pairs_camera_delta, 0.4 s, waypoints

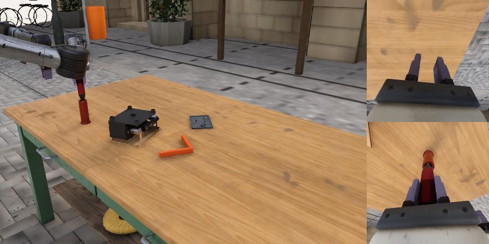R -467 -187 1479, 2 92 39, -98 9 -17, 30. L -700 -237 1686, 1 92 39, -55 -32 77, 32. Base. Camera 1363, -2 -92 -39

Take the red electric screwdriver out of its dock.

R: position x=-1 y=-58 z=-25 rotation rx=-0.1 ry=-0.1 rz=+0.0 grip=-30 | L: position x=+0 y=+0 z=+0 | base forward=+0 left=+0 turn_left=+0.0
